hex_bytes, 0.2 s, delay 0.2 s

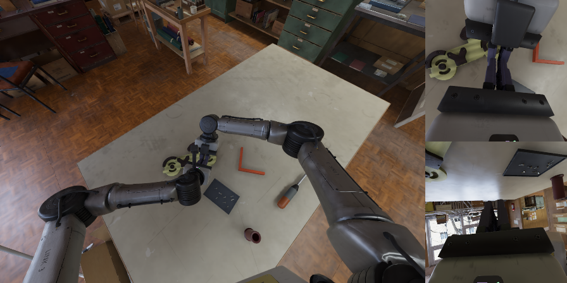R -38 602 219, -17 72 -67, 97 1 -24, 9. L -44 575 198, 17 70 70, 97 1 -24, 6. Base. Head -16 62. Camera 731, 0 88 47, 100 0 0

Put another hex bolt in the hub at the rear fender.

88F97A6E2800800800CB87AE72B8517DC79283AFFF800800800800800
